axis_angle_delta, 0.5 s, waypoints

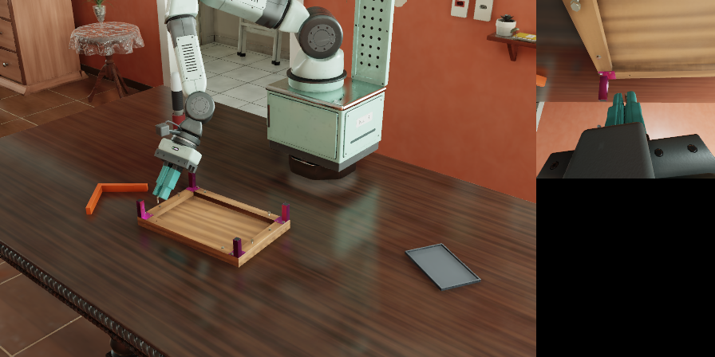R 509 -99 85, 65 4 -76, -20 97 -12, 6. Camera 1365 983 815, -67 -58 -46, -65 76 0

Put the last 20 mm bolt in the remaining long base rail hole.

position: -0.1 0.6 -2.9; rotation: 0.66 0.03 -0.75 8.3; gripper: 0.4
